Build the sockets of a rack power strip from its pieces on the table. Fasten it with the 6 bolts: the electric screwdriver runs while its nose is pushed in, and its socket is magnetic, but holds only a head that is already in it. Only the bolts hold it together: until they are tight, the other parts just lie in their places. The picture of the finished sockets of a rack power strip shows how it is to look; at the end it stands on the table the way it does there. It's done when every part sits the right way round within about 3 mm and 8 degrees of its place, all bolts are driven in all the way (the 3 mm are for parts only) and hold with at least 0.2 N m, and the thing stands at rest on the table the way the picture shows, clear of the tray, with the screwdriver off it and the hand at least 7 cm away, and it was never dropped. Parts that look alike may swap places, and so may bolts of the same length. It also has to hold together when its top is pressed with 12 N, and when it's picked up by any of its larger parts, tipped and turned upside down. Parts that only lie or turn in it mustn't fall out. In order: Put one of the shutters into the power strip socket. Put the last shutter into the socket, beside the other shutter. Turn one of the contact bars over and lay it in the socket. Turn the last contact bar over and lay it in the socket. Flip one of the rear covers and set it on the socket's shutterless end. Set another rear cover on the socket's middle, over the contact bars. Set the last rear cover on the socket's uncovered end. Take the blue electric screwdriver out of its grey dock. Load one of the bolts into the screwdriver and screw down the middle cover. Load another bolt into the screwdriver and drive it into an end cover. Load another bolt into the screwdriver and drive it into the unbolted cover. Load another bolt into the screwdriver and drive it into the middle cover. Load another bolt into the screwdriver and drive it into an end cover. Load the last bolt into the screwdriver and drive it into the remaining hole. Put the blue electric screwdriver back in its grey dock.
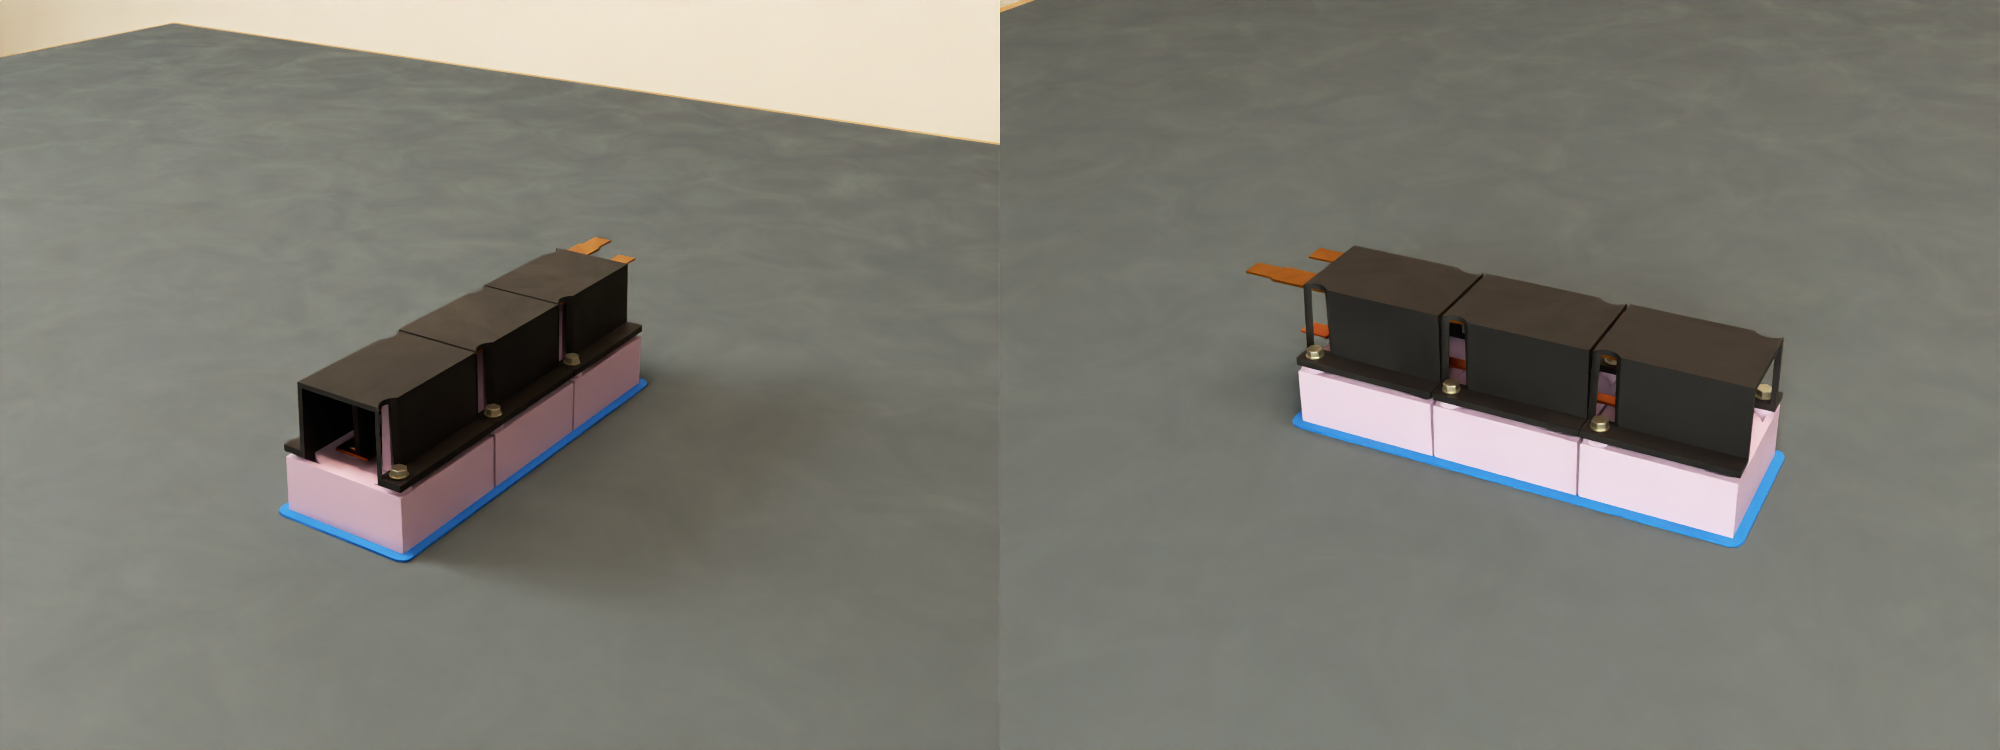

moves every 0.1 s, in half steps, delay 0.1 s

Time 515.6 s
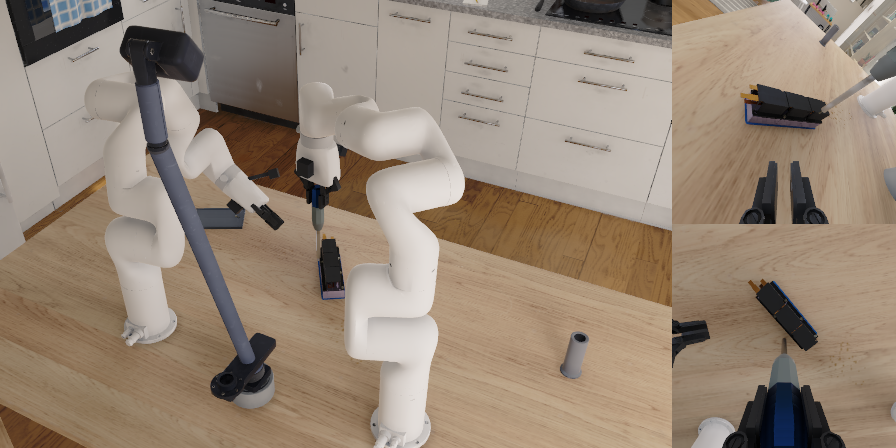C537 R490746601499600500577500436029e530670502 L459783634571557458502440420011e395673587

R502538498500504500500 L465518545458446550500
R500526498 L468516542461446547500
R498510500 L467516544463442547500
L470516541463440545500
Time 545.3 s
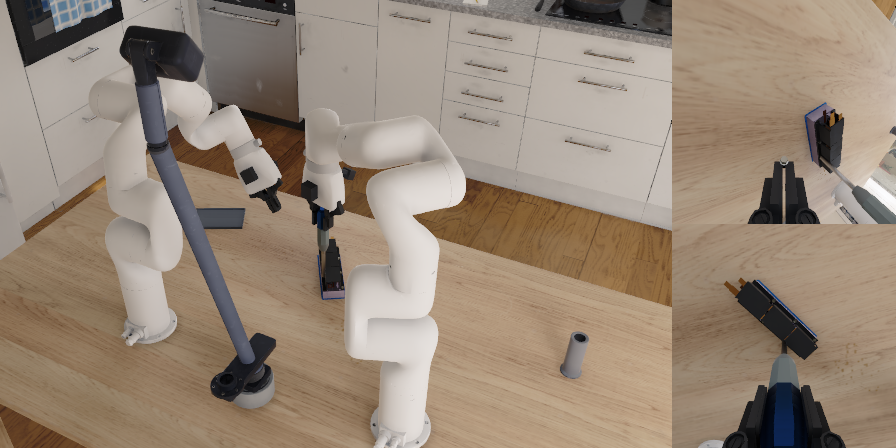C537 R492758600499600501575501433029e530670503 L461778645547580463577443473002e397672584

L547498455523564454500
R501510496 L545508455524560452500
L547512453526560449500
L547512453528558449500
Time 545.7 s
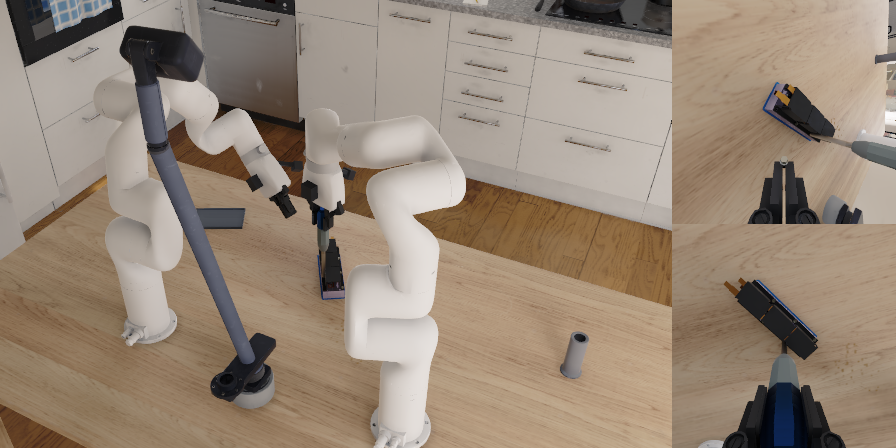C537 R492758600499600501575501433029e530670502 L471778635553571453534432435002e400673587

R502510498 L547512453527556447500
L547512453529554445500
L545514455528552443500
R501510496 L545514455530550442500
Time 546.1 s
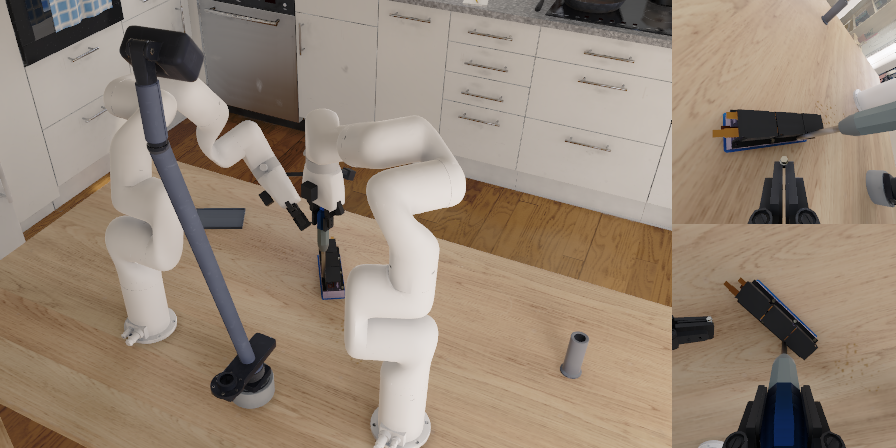C537 R492758600499600501575501433029e530670503 L481781625557560444479445419002e403676591

L545516455532546440500
L549514454532544440500
R502510498 L544518460527536447500
L539522465523528456500
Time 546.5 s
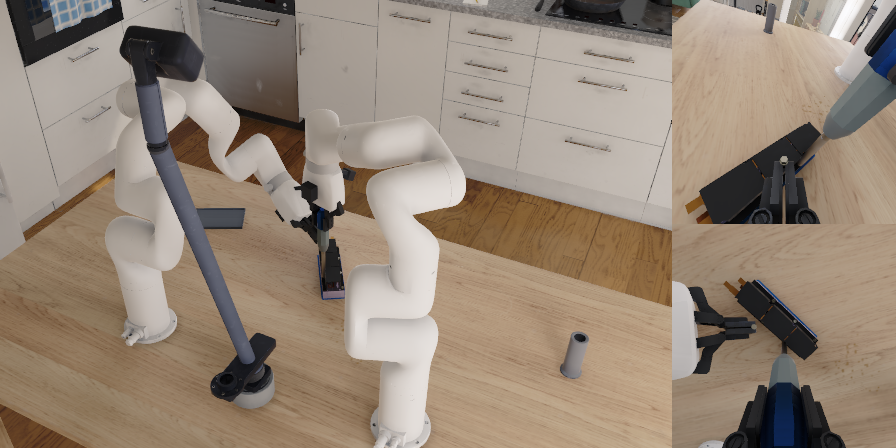C537 R492758600499600501575501433029e530670503 L491784616560548436436482426002e407679597

L525530476514514472500
R501510496 L517532484506506489500
L506526490
L501516496
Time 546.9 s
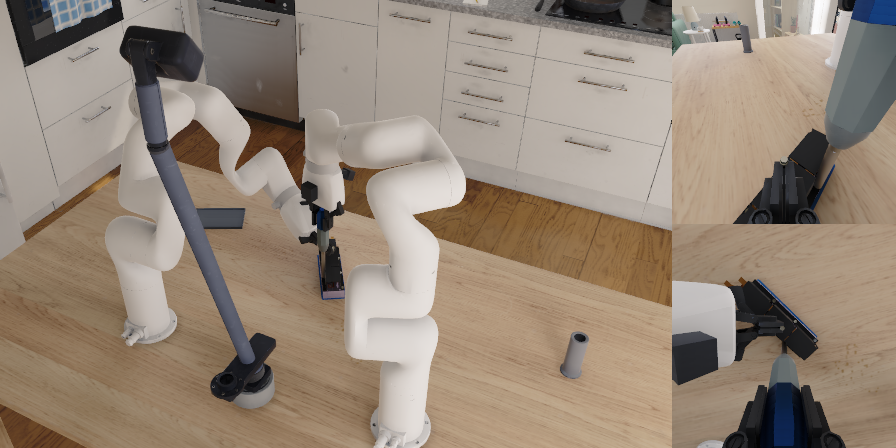C537 R492758600499600501575501434029e530670503 L496790611561543434427499432002e410683602

R502510498 L498510498
hold
hold
hold
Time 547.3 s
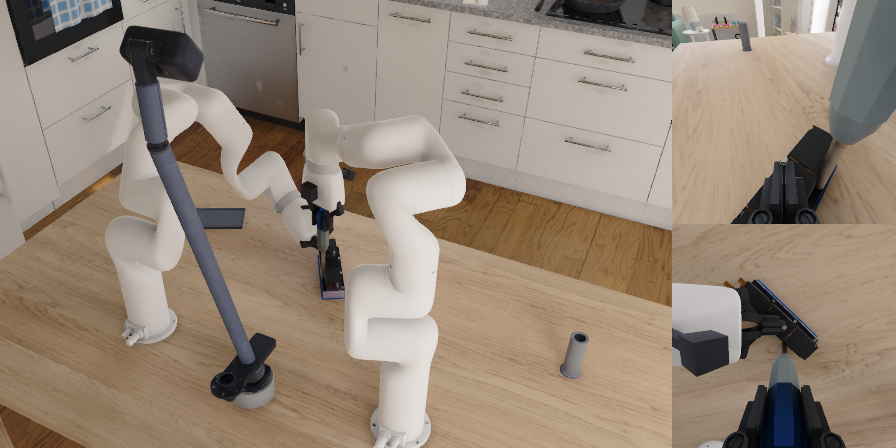C537 R492758600499600501575501433029e530670503 L496791611562543434427500432002e410683602

R501512496
hold
R501510496
hold
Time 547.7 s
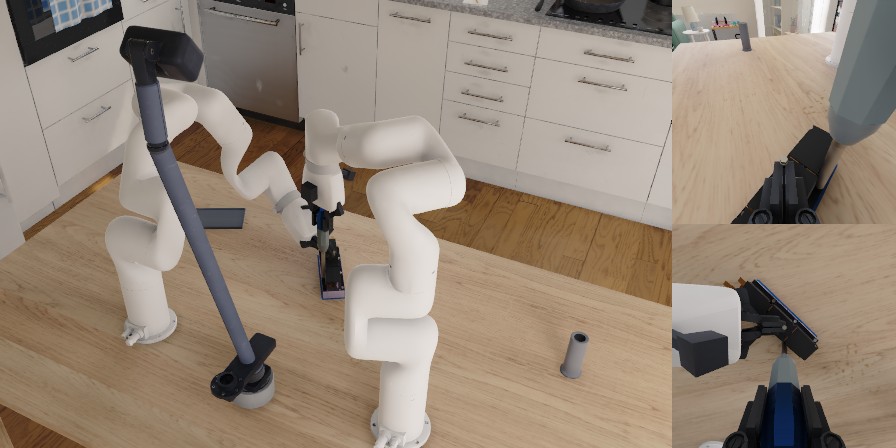C537 R492758600499600501575501433029e530670503 L496791611562543434427500432002e410683602

R502512498
R502512498
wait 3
L498506498
R501508496 L496506499
R502504498 L496508499
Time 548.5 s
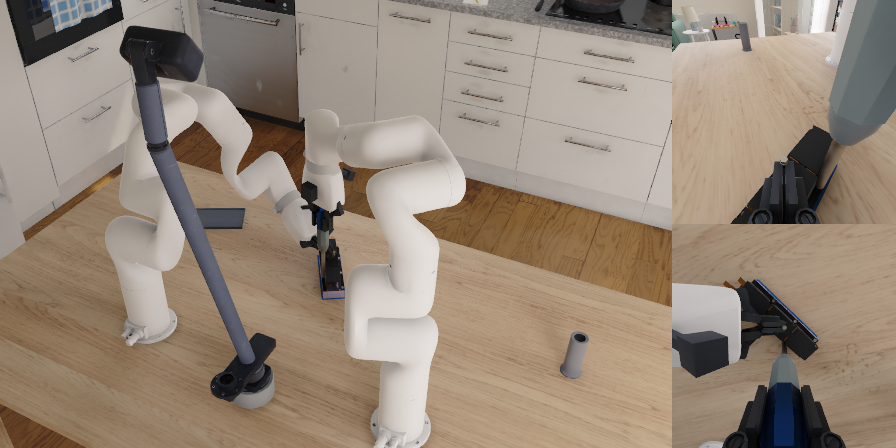C537 R492758600499600501575501433029e530670503 L496791611562543434427500432002e410683602

R502498498
R500492498 L496508499500500502500
R498482498
R496466501
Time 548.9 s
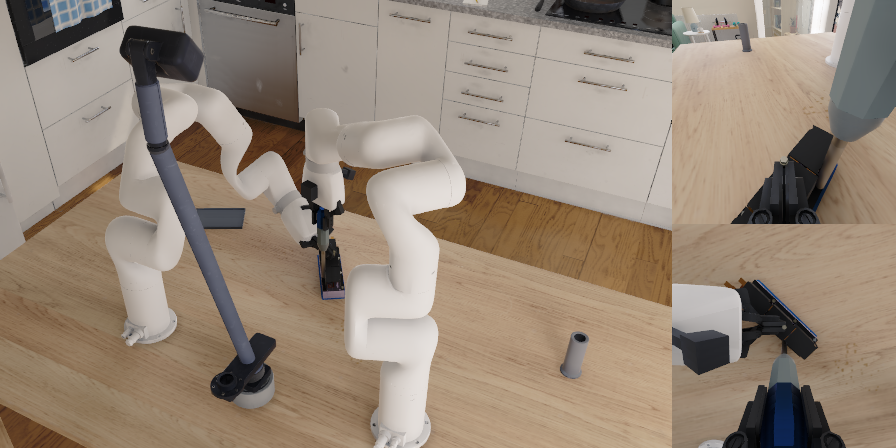C537 R492757600499600501574501433029e530670502 L496791611562543434427500432002e410683602

R492442502
R495438503 L496506499
R497456503500500500500 L496498499
L494492501
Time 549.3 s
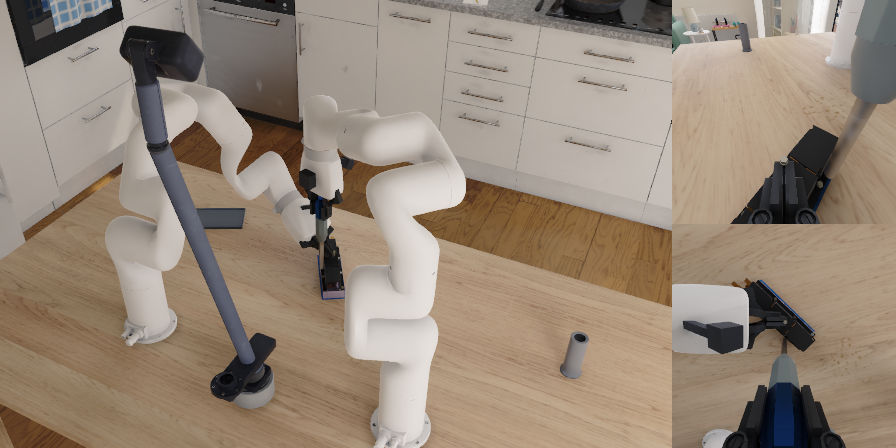C537 R491747600499600500575501433029e529670501 L496791611562543434427500432002e410683602

L481488506
R498488502 L468488513
R499456504 L455494518
R498430509500502500500 L453498519
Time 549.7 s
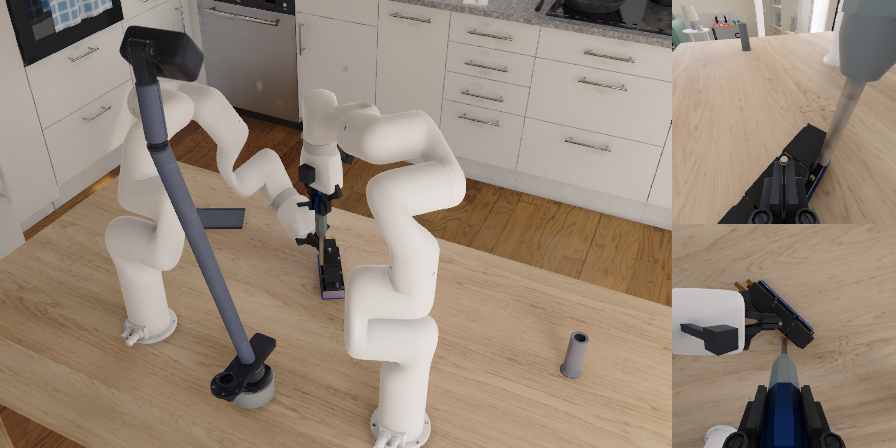C537 R491745600499600500574500433029e529670501 L491789612562544435427500431002e407681600

R489434523500506500500 L451502521
R479462533498510498500 L451502519
R466486542498514498500 L457502518
R462492549502516500500 L465500516e496498499
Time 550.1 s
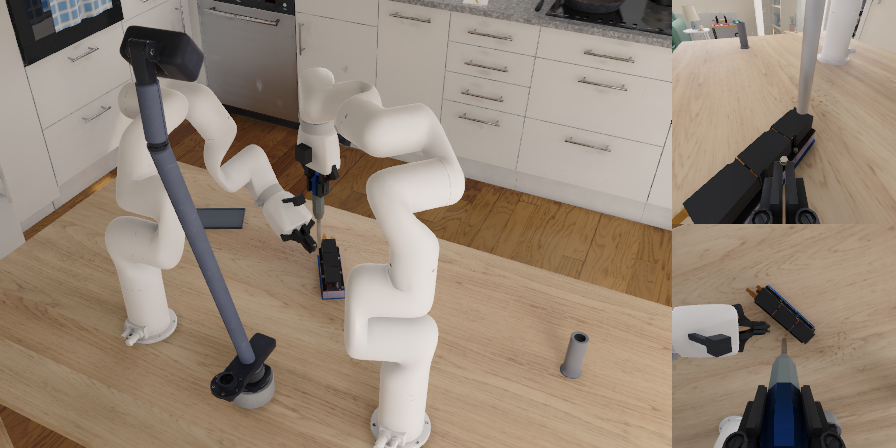C537 R488735605500600499571499429029e529671509 L481789616562544435427500431002e404680600

R463498547500516500500 L477500509
R468500540500514502500 L487500505
R477498527 L495500503
R487498515502504500500
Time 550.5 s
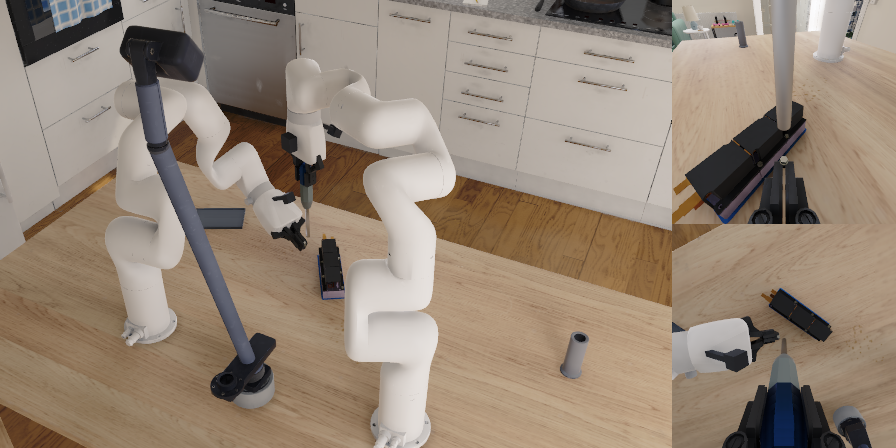C537 R480734614499600499563500422029e528675520 L477789618561544434427500432002e404680600

R494498510
hold
hold
hold
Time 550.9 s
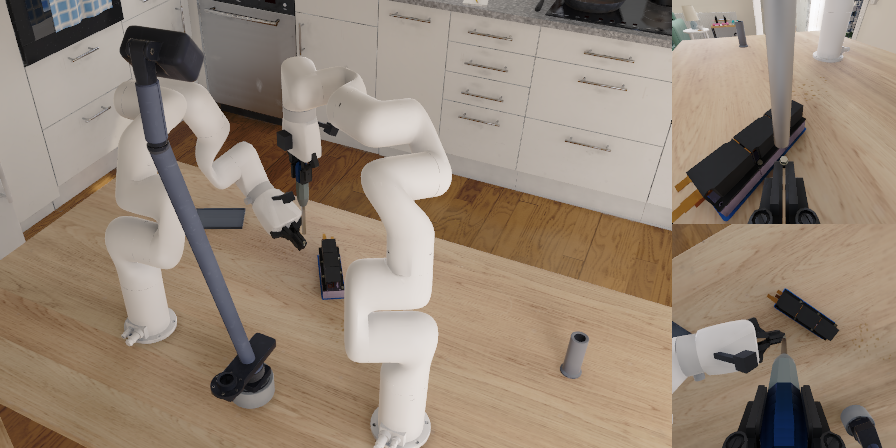C537 R479734616500600500562500421029e527676521 L477789618561544434427500432002e404680600

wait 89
L500484500
L500462502
L501462504
L500484500
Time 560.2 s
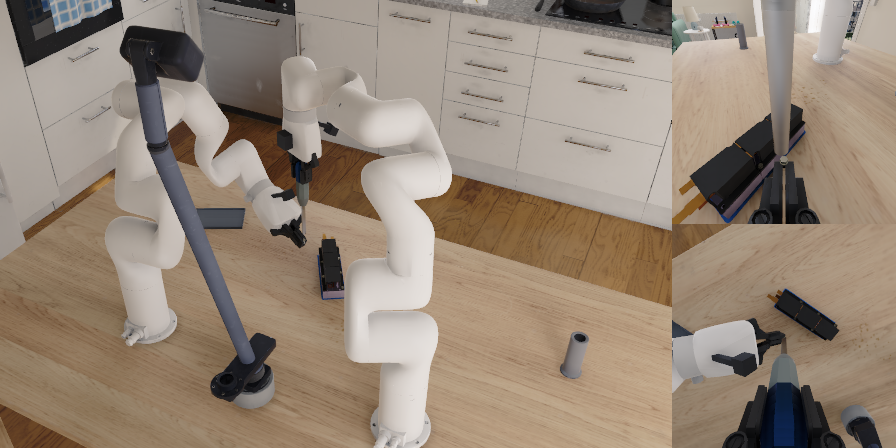C537 R479734616500600500562500421029e528676521 L477784619562544435427500431002e402678597

L500498498
hold
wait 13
L500498502
L500494502
